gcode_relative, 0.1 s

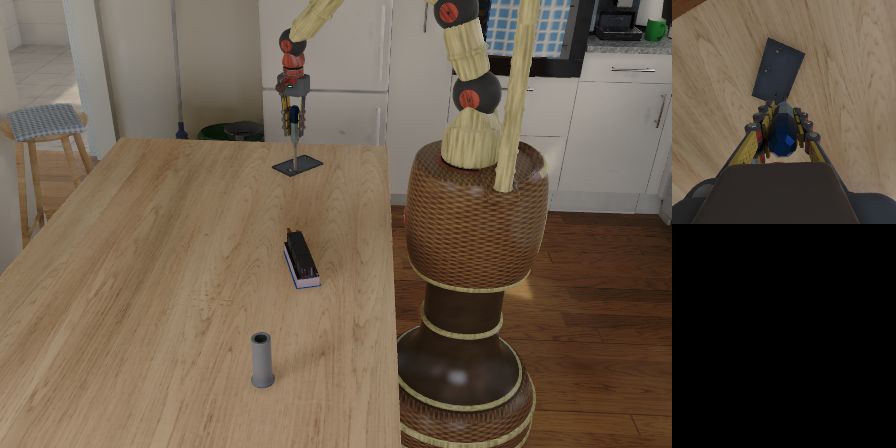R 551 -259 155, 0 -3 -100, -94 34 -1, 29. Base. Camera 329 1735 944, 4 -87 -49, -100 -5 1

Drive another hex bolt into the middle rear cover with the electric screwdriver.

G91 G1 X-4.5 Y-9.5 Z-0.6 A3.5 B-1.3 C-1.2 S14.7
